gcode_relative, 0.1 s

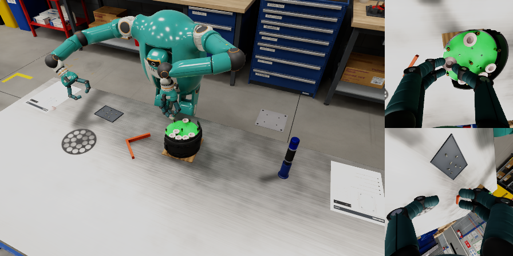R 423 -326 140, 0 65 -76, -64 59 50, 34, tips 0 -26 129, 12 25 131, -12 25 131. L 416 213 176, 1 6 -100, 10 99 6, 11, tips 0 14 145, 12 -15 146, -12 -13 146. Base. Camera 1307 725 1007, -68 -30 -67, -40 91 -1

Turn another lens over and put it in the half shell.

T1 G91 G1 X4.2 Y-22.4 Z-7.2 A-3.7 B1.4 C-1.7 S33.6
T2 G91 G1 X0.2 Y0.3 Z-0.5 A0.2 B-0.1 C0.0 S0.0
